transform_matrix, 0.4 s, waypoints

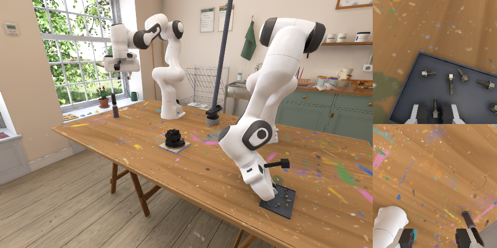R 432 -397 1111, 0 0 -100, 58 -82 0, 47. L 512 503 781, -21 67 -71, 95 30 0, 16. Camera 1137 532 1252, -77 -52 -37, -56 83 0
right matrix: 0.818 0.576 0.001 0.432 0.576 -0.818 -0.001 -0.397 0.000 0.001 -1.000 1.111; gripper: 0.047
left matrix: -0.213 0.953 -0.214 0.512 0.679 0.302 0.670 0.503 0.703 -0.003 -0.711 0.781; gripper: 0.016

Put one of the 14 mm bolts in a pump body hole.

left matrix: -0.213 0.954 -0.213 0.513 0.679 0.301 0.670 0.503 0.703 -0.002 -0.711 0.780
